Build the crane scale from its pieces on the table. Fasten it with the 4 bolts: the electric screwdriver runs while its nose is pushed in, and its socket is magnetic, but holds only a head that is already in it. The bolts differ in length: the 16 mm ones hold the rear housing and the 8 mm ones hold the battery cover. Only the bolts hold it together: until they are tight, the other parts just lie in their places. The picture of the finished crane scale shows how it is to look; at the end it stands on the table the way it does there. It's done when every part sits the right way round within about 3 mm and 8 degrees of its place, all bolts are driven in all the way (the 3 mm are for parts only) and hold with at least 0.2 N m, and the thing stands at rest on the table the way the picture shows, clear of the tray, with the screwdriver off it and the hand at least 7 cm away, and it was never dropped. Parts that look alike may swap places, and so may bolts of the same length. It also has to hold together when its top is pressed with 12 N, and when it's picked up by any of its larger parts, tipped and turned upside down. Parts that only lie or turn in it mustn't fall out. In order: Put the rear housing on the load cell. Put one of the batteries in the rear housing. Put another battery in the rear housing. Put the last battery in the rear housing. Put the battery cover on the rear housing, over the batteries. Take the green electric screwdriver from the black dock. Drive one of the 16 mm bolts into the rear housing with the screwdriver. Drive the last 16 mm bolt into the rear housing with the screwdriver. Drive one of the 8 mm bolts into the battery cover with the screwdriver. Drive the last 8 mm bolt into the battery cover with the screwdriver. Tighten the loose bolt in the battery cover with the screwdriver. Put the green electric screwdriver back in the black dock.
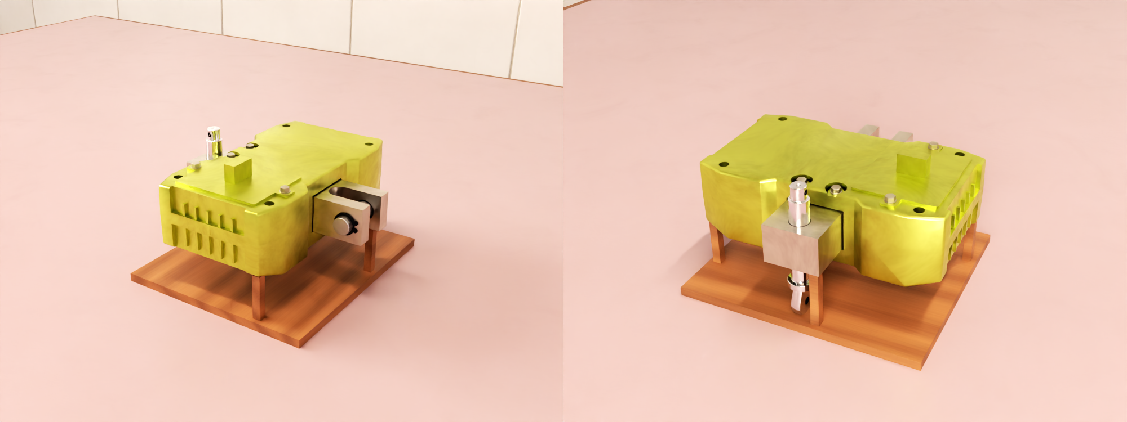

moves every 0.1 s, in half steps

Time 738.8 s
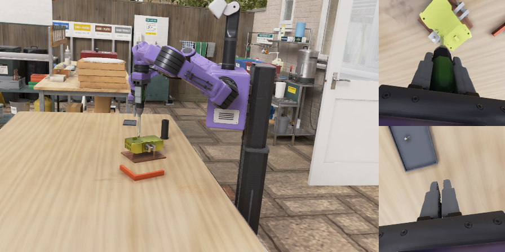C515 R432625754499598518599499511008e502537777 L451581639499600501470501405032e486527562

R493504538476426495500 L500498500
R494504534479436492500
R496502526485448494500
R498502522488458492500e507524511
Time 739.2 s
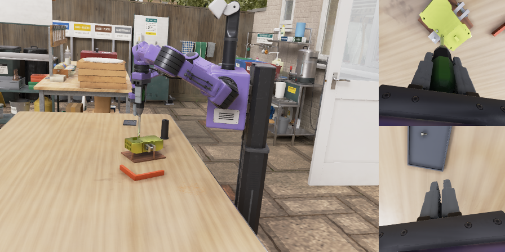C515 R431626760499600504587499550008e507543782 L451581639499600501470501405032e486527562

R499502518489462495500
R500502521490462493500
R500502521492462493500
R500502521492464491500
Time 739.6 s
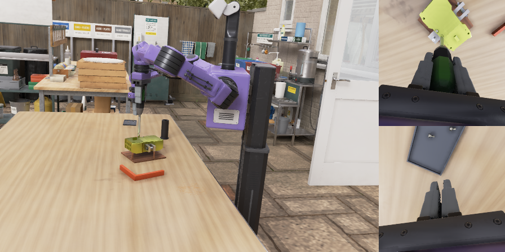C515 R430627764503600498572500570008e507546783 L451581639499600501470501405032e486527562

R500502521492464491500
R499502523493464489500
R499504523493462489500
R499504523493462489500
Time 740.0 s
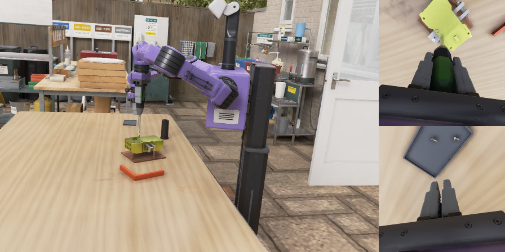C515 R430627768510599494554500584008e505548782 L451581639499600501470501405032e486527562

R501504523495462490500
R501504525495464488500
R500506527497464489500
R500506527497464489500
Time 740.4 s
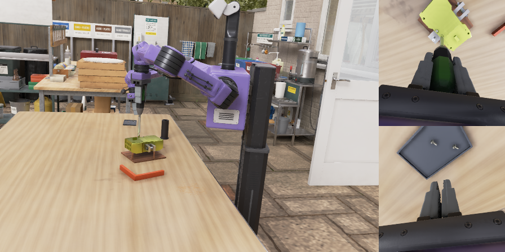C515 R430628772518598494533500595008e501550779 L451581639499600501470501405032e486527562

R500506527497462489500
R500508527498462487500
R500508529500462487500
R500510529500464487500
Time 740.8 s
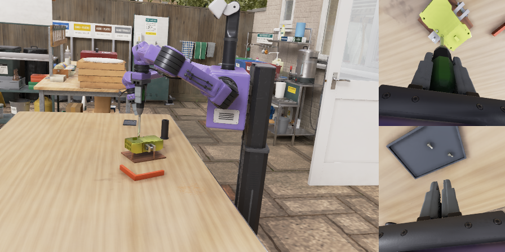C515 R429630777527596498509500600008e496552775 L451581639499600501470501405032e486527562

R500510529500464487500
R498514527501466490500
R499516523501470490500
R498516520503472490500
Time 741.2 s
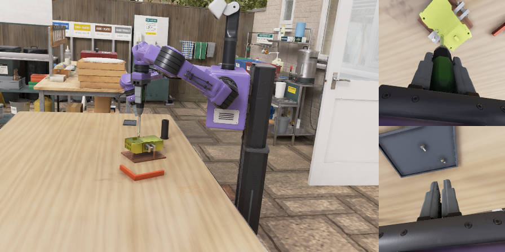C515 R429632782533594504488500599008e491556771 L451582639499600501470501405032e486527562

R499516518503474490500
R500518515502474492500
R500520513502474492500
R500514506502480494500
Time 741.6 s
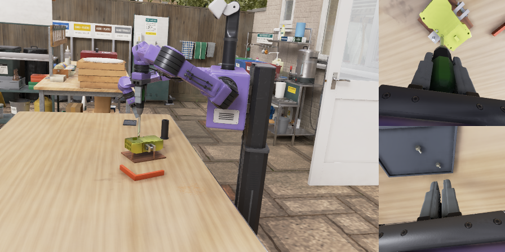C515 R429636785538592511471500596008e488559767 L451582639500600501470501405032e486527562

R501508504
hold
hold
hold
hold
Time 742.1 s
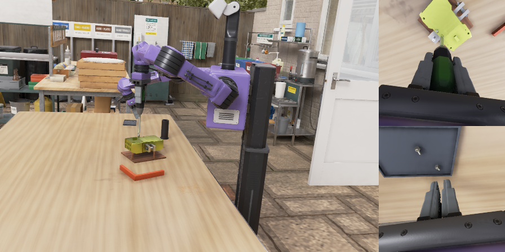C515 R429637785538591513467500594008e488560766 L451582639500600501470501405032e486527562

hold
hold
hold
hold
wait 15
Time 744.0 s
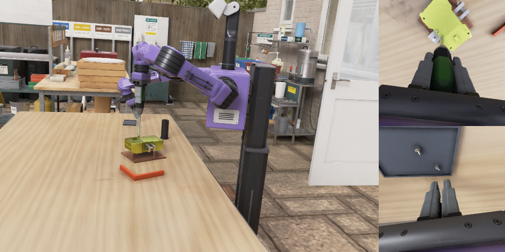C515 R429637785538591513467500594008e488560766 L451582639500600501470501405032e486527562

hold
hold
hold
hold
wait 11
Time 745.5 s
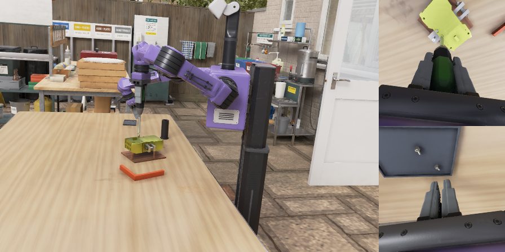C515 R429637785538591513467500594008e488560766 L451582639500600501470501405032e486527562

hold
hold
hold
hold
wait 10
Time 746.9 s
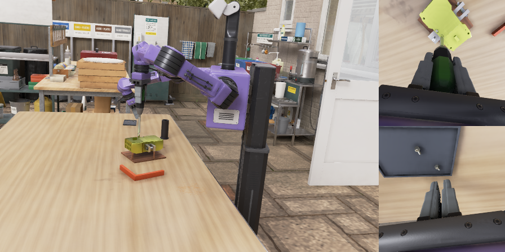C515 R429637785538591513467500594008e488560766 L451582639500600501470501405032e486527562

hold
hold
hold
hold
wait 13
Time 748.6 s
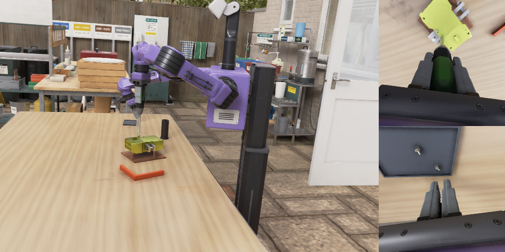C515 R429637785538591513467500594008e488560766 L451582639500600501470501405032e486527562

hold
hold
hold
hold
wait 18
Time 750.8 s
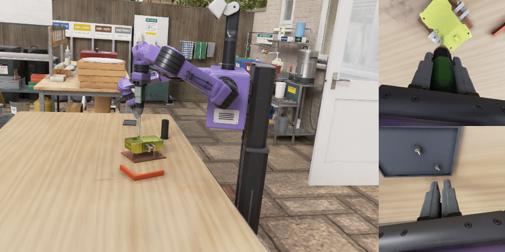C515 R429637785538591513467500594008e488560766 L451582639500600501470501405032e486527562

hold
hold
hold
hold
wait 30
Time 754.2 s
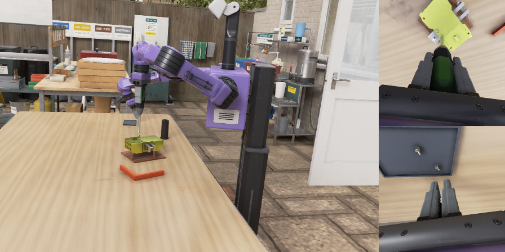C515 R429637785538591513467500594008e488560766 L451582639500600501470501405032e486527562

hold
hold
hold
hold
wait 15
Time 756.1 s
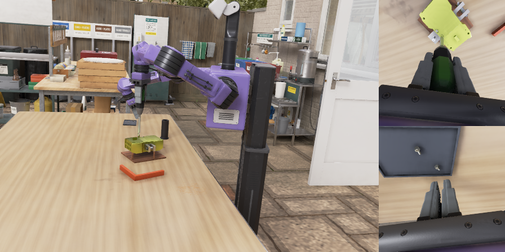C515 R429637785538591513467500594008e488560766 L451582639500600501470501405032e486527562

hold
hold
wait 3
R500500500499500502505
R493500496497502510500
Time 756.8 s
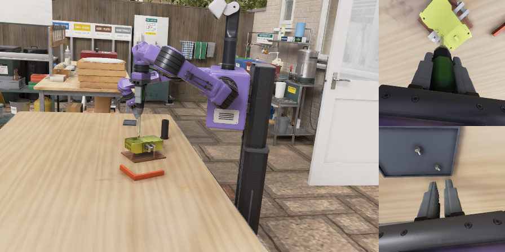C515 R429637785538592513467500594013e488560766 L451582639500600501470501405032e486527562

R485502494494502519500e522494530
R478504491491504529500
R474506490489504536500
R473506492489506538500
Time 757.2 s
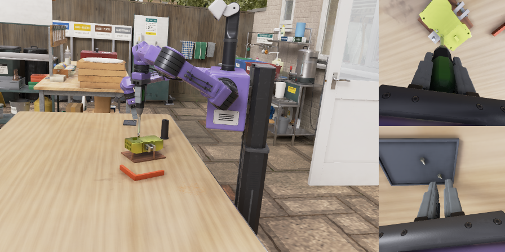C515 R424638783521598507469500595013e493559772 L451581639499600501470501405032e487528562

R474506490487506538503
R478508491488504532500
R481508492492502527500
R489506497495502517494
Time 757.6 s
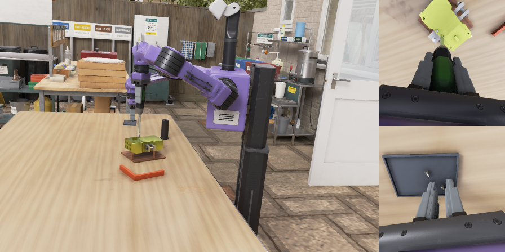C515 R420639782502600501472500596016e499557779 L451581639500600501470501405032e487528562

hold
hold
hold
hold
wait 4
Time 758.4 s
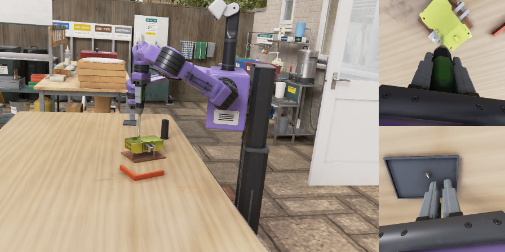C515 R420639782500600500472500596010e501558780 L451582639500600501470501405032e487528562

hold
hold
hold
hold
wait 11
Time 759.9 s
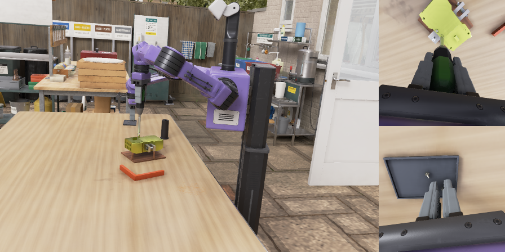C515 R420639782500600500472500596010e501558780 L451582639500600501470501405032e487528562

hold
hold
hold
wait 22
R501504498
